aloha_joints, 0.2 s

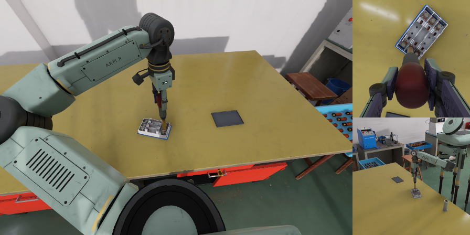R joints -61 103 70 118 -110 -102 10, 623 4 206, 1 3 -100, 95 32 2, 36. Torso joints 620. Base. Camera 231 -8 584, 63 -7 -77, -11 -99 0
[-1.069, 1.793, 1.220, 2.061, -1.915, -1.783, 0.179, 0.30, 0.620, 0.000, 0.000, 0.000]

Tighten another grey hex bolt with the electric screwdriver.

[-1.068, 1.790, 1.226, 2.062, -1.912, -1.782, 0.180, 0.00, 0.620, 0.000, 0.000, 0.000]
